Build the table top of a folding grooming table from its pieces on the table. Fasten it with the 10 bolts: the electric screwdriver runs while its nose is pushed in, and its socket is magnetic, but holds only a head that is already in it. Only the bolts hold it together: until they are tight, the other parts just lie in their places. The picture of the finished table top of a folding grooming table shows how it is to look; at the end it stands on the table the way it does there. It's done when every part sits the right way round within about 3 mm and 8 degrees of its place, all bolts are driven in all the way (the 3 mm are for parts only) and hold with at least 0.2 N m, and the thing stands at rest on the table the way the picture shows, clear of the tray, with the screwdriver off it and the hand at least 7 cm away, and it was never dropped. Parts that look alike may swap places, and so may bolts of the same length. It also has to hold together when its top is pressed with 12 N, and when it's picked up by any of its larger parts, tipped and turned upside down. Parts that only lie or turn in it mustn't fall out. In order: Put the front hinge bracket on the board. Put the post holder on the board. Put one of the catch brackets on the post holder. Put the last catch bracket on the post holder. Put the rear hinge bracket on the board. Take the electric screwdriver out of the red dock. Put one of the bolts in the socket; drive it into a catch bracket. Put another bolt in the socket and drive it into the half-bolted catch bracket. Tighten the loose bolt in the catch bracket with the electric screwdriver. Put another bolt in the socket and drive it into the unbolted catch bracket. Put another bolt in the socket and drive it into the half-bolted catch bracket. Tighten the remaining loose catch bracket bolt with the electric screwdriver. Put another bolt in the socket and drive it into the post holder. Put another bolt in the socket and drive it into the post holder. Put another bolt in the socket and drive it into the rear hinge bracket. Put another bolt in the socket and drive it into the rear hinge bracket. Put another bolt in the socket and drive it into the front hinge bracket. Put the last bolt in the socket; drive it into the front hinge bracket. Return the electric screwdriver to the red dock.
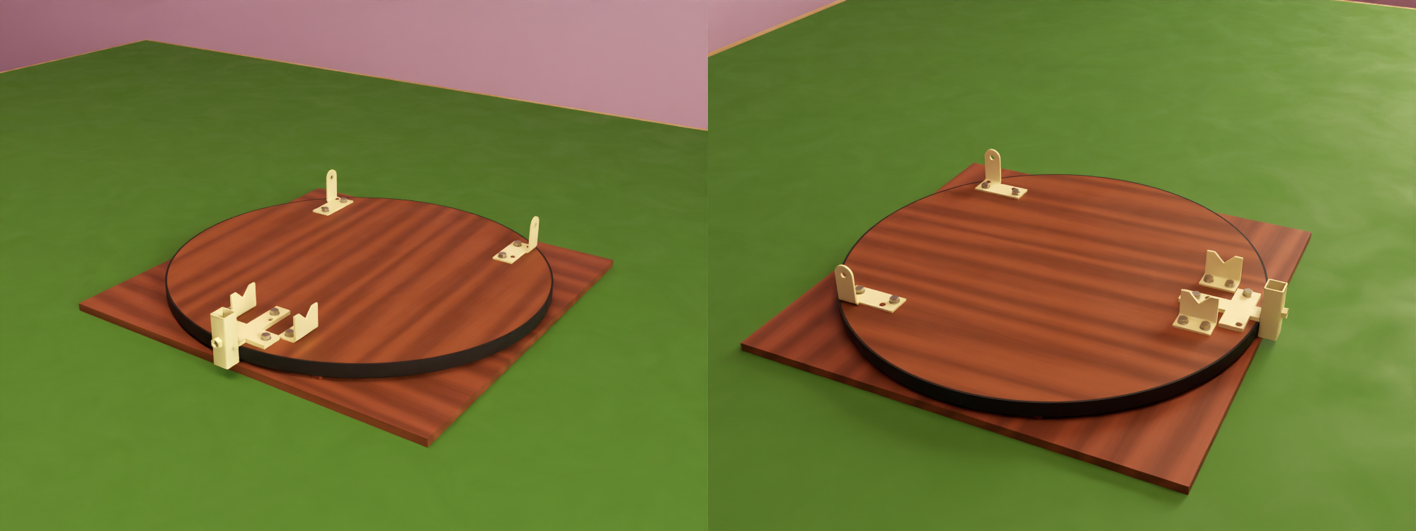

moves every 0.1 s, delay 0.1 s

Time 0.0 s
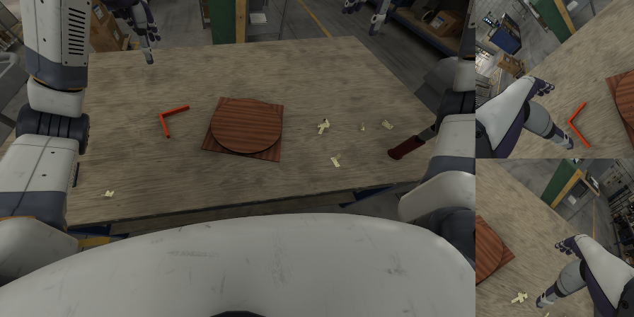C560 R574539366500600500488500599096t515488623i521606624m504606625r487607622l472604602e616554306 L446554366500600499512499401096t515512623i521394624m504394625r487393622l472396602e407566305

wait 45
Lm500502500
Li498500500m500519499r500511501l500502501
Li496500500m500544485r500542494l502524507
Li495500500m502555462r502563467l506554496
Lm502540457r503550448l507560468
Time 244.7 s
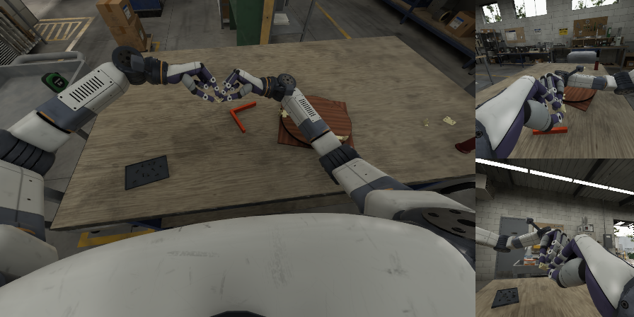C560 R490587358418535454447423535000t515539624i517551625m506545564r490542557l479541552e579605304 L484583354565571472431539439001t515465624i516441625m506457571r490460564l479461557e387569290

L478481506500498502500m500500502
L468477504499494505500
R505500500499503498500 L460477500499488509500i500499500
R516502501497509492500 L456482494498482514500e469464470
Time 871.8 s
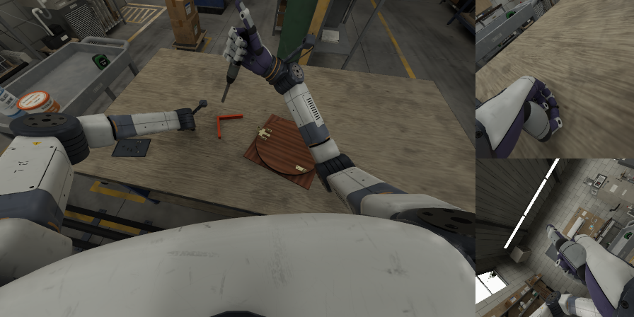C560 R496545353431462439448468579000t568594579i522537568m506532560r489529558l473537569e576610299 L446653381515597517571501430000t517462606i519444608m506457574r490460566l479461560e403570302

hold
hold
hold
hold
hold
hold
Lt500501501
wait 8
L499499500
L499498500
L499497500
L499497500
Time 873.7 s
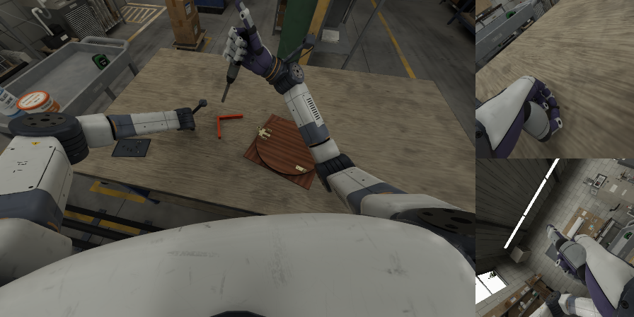C560 R496545353431462439448468579000t568594579i522537568m506532560r489529558l473537569e576610299 L445652381515597517571501430000t517463607i519444608m506457574r490460566l479461560e403569302

L499498499
Lt500500499
hold
hold
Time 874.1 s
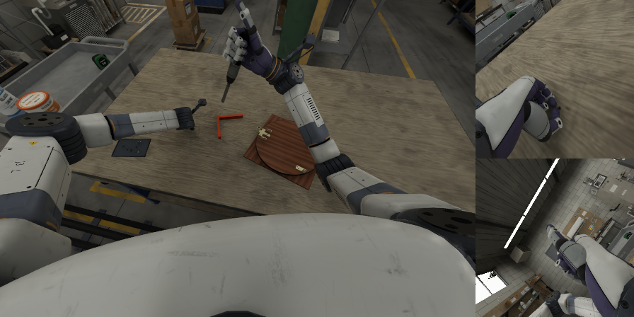C560 R496545353431462439448468579000t568594579i522537568m506532560r489529558l473537569e576610299 L445651381515597517571501430000t517463606i519444608m506457574r490460566l479461560e402569302

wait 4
L500503500
L500505500
L500506500
L500504500
L500500500t500500501
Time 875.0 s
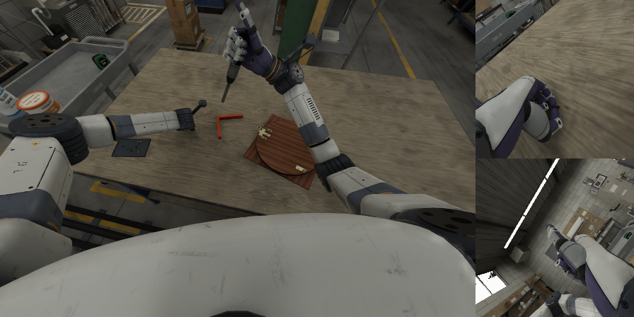C560 R496545353431462439448468579000t568594579i522537568m506532560r489529558l473537569e576610299 L445653381515597517571501430000t517463606i519444608m506457574r490460566l479461560e403570302

Li499500500
Lt500500501
hold
hold
hold
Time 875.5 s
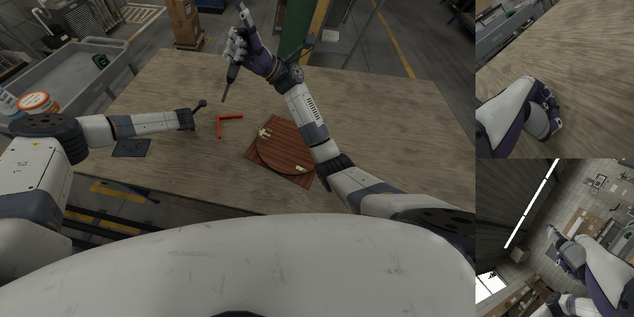C560 R496545353431462439448468579000t568594579i522537568m506532560r489529558l473537569e576610299 L445652381515597517571501430000t517462606i519444608m506457574r490460566l479461560e403570302

Lt500500501
hold
Lt501500501
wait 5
Lt500501501
hold
hold
hold
hold
L500502500t499499500i500502500
Lt500496500i501505500
hold
Lt500496500
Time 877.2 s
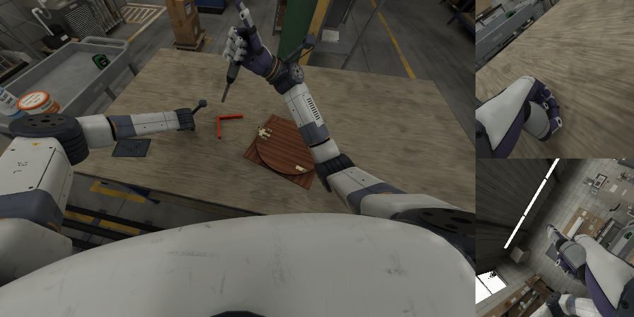C560 R496545353431462439448468579000t568594579i522537568m506532560r489529558l473537569e576610299 L445653381515597517571501430000t518460606i519446608m506457574r490460566l479461560e403570302

Lt500500499i500501499
L499500500t500498498i500503497m500500498r500500498l500499498
L499498501m500500497r500500497l501500497
L500493501m500500497r500500497l501500497
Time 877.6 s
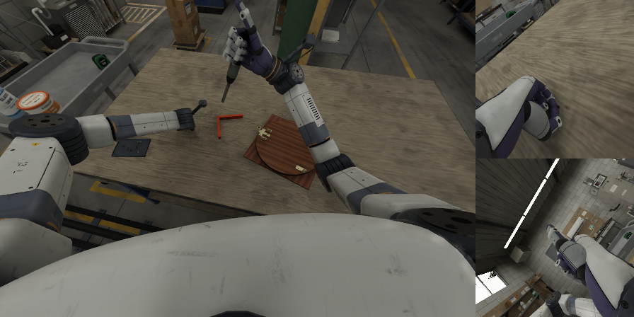C560 R496545353431462439448468579000t568594579i522537568m506532560r489529558l473537569e576610299 L445653380515597517571501430000t518460606i519447608m507457573r490460565l479461559e403570302

L500490500i500503499m500500497r500500497l501500498
L500492500m500500497r500500497l500500498
Lm500500497r500500497l500500498
Lm500500497r500499498l500499498
